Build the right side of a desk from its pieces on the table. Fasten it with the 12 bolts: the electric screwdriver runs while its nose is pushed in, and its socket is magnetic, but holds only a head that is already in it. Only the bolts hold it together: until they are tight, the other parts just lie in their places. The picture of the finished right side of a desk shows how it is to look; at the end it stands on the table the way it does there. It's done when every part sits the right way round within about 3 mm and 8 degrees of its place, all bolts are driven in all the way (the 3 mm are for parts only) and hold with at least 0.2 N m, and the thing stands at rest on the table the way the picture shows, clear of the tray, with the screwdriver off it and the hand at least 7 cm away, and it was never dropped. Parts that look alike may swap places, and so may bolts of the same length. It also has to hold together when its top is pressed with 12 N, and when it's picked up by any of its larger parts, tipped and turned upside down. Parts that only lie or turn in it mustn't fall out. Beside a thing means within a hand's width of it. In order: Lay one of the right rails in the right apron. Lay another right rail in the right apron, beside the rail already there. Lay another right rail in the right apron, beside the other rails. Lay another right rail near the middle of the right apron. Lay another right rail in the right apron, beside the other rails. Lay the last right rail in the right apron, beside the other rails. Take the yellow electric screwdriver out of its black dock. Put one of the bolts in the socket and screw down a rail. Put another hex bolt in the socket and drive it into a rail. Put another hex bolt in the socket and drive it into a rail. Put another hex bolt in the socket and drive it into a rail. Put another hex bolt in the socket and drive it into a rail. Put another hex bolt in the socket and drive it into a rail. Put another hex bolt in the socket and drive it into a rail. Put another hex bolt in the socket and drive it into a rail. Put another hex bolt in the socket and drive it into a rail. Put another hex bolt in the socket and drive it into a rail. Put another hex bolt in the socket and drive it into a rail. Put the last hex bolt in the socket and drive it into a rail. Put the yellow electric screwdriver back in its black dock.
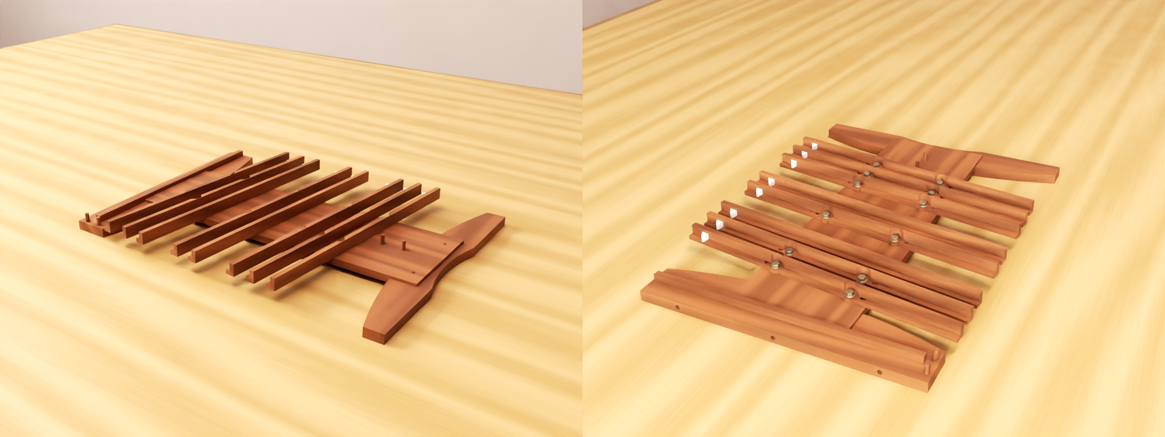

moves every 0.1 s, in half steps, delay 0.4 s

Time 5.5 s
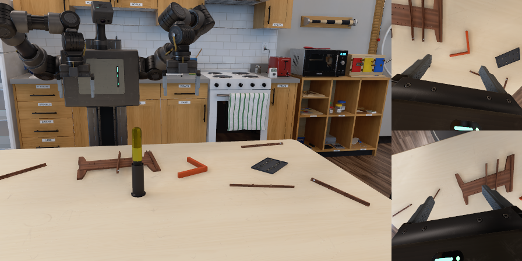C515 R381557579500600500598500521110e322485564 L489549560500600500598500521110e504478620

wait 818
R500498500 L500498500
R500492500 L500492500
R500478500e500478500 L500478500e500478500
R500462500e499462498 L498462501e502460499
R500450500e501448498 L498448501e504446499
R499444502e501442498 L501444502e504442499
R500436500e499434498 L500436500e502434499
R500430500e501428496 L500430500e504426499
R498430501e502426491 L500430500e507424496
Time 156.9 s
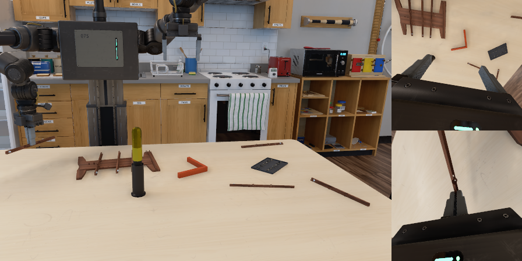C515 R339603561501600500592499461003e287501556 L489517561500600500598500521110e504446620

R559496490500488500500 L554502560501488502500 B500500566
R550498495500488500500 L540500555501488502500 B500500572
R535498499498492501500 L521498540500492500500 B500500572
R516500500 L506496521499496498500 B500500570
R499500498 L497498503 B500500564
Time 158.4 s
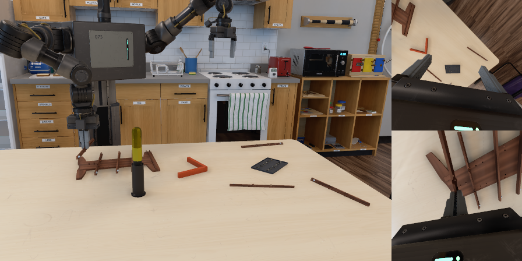C515 R393604554501600501600499505003e348501528 L528517619500600501579500562110e515445680

R500502500
hold
hold
L501500502
hold
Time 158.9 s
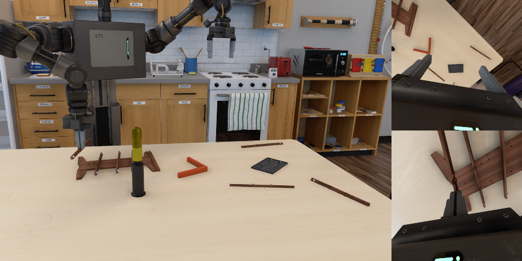C515 R391603554501600501600499503003e346501528 L528517618500600500579500561110e516446678

hold
hold
hold
hold
hold
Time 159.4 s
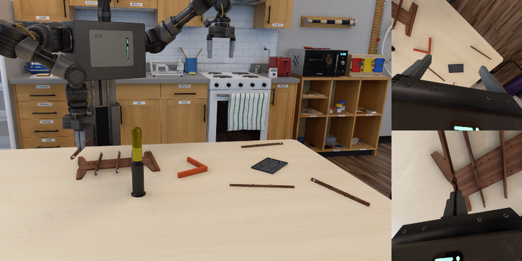C515 R391603554501600501600499503003e346501528 L527517618500600500579500561110e516446678

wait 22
R506502500500498500500
R515504502500496500500
R535508507500492500500
R557512511500486500500
R570520514498482501500
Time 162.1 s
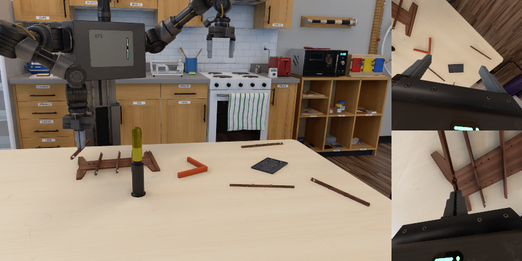C515 R391603554501600501600499503003e347501528 L527517617500600500579500561110e516446678

R574528513498482501500
R561532510499486498500
R541532505499490498500
R519528501
R506522500500498500500
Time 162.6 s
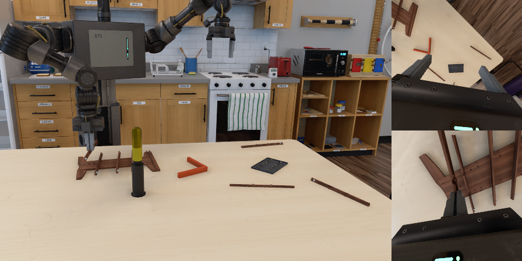C515 R404607556500600500599500514003e362505530 L527517617500600500579500561110e516446678

R500512500
hold
hold
hold
R500500500
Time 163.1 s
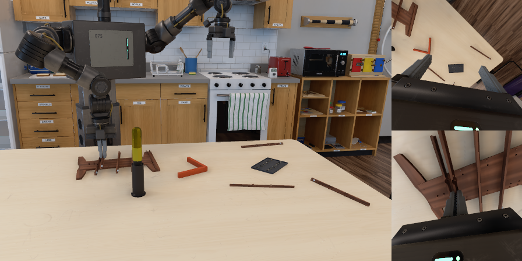C515 R411614557501600500598499521003e367510532 L527517617500600500579500561110e516446678

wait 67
R500506500499500498500
R500512500
R498518499501500498500
R498518499501500498500
R499516498
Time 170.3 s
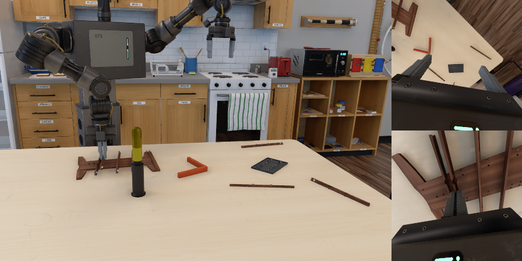C515 R411614557501600500598499521003e367510532 L527517617500600500579500561110e516446678

R499512498499502498500
R500510500
R498510501
R500510500
hold
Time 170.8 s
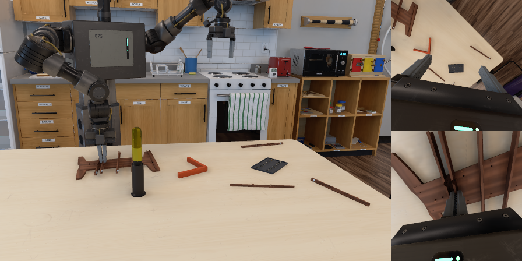C515 R411619557503600501598497520003e366513532 L527517617500600500579500561110e516446678

hold
hold
hold
hold
hold
hold
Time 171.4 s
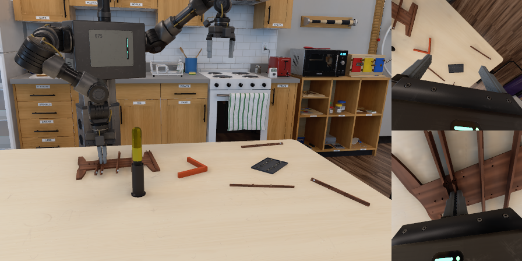C515 R411619557503600501598497520003e366514532 L527517618500600500579500561110e516446678

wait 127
R500504500
R498500501500500500514
R498500499500500500506
hold
hold
R498498501
R500492500
R499482498
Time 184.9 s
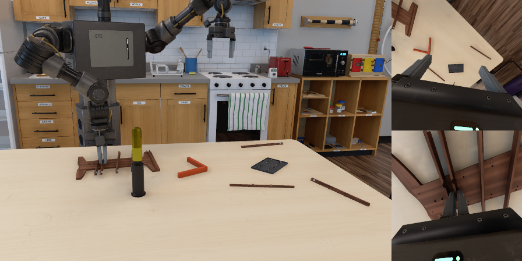C515 R411619557503600501598497520008e366514532 L527517617500600500579500561110e516446678

R492468492500504500500
R478456481500510500538
R460452467500518500500
R442456454501528502500e431458483
R427464443501534502500
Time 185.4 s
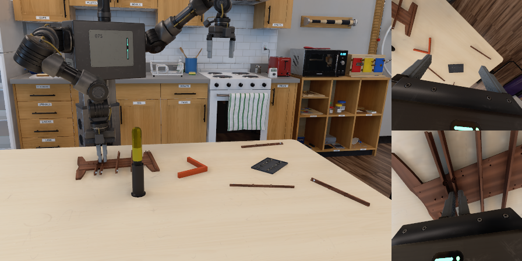C515 R410616556503600500598497519009e364511532 L527517617500600500579500561110e516446678

R421472439502536499500
R421478437502538499500
R424480434501540502500
R424480434501540502500
R421482432501540502500
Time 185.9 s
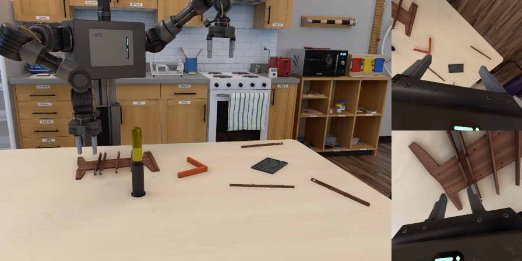C515 R395605544503600500600497495047e345502528 L527517618500600500579500561110e516446678

R419484431500540500500
R417488429500540500500e425488514
R415492430501540502500 Le498502499
R416496434501540502500e440496516
R418502433501540502500 Le493510498
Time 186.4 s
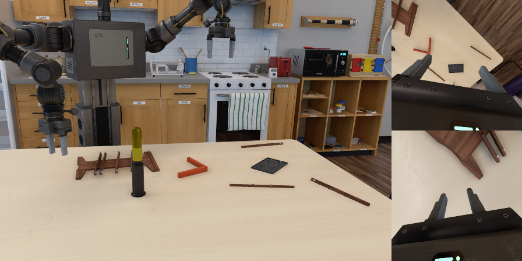C515 R373600525503600500590498456047e322499529 L527517618500600500579500561110e516446678

R420500428498540501500
R415512430501540502500e466508513
R414512428500540500500 Le500498500
R415514430499540502500e483510507
R421510430499540502500 Le504494501
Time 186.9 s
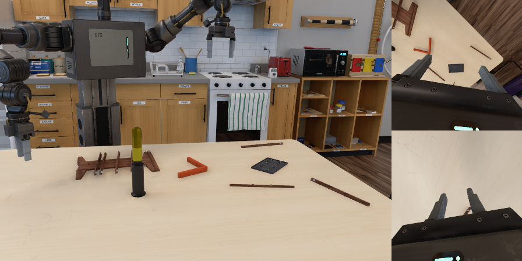C515 R354600509502600500571499430047e306499533 L527517618500600500579500561110e516446678

R420522435501540502500
R423524432498538501500
R424534440498536501500
R433532446498532501500
R452532461498524501500
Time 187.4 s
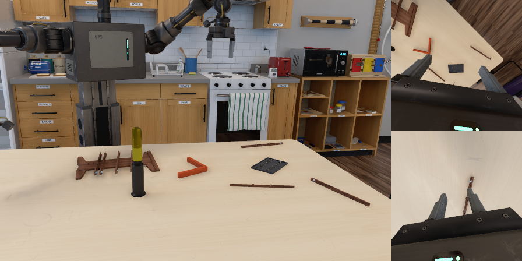C515 R332603490501600500542500409047e303501534 L527517617500600500579500561110e516446678

R473530476499514502500
R489524491
R497516497500502500500
R500508500
hold
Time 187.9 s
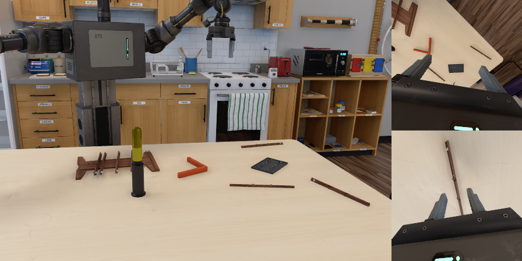C515 R317611478501600500518500402047e309510533 L527517617500600500579500561110e516446678

hold
hold
hold
hold
hold
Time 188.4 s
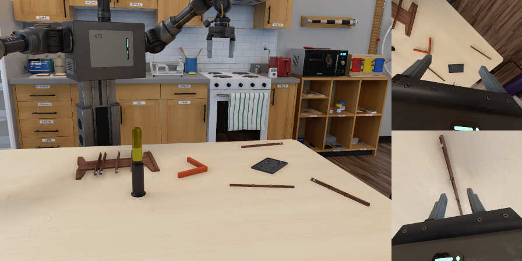C515 R317614478501600500517500402047e311512532 L527517617500600500579500561110e516446678

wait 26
R500500500500500500463
R498504501
R498508501
R499516502
R499520502
R499522502
R499520502498500501500
R499520504
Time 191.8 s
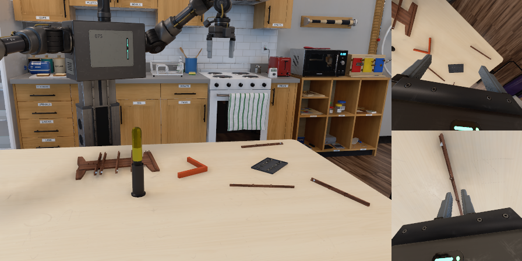C515 R317615478501600500517500402009e311513532 L527517617500600500579500561110e516446678

R499518502
R500512500
R501510502
R501508502
hold
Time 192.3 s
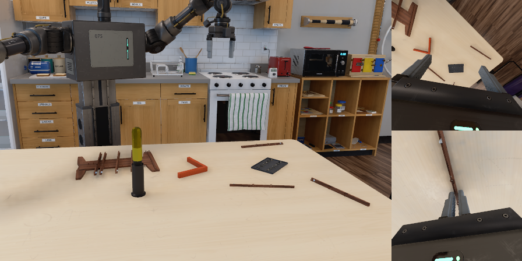C515 R316621479501600499517499402009e312517533 L527517617500600500579500561110e516446678

R502504499
hold
hold
hold
hold
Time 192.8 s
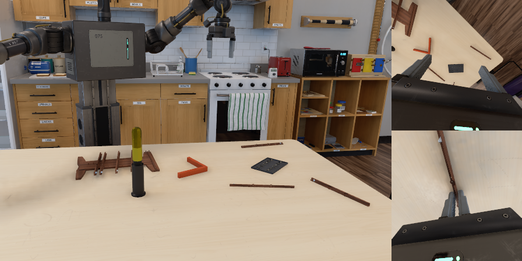C515 R316622479500600499517499402009e312518533 L527517618500600500579500561110e516446678

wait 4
R500502500
R500502500500500500491
hold
hold
hold
R502500499
R502494499
R499484498
R498474499
R498470501
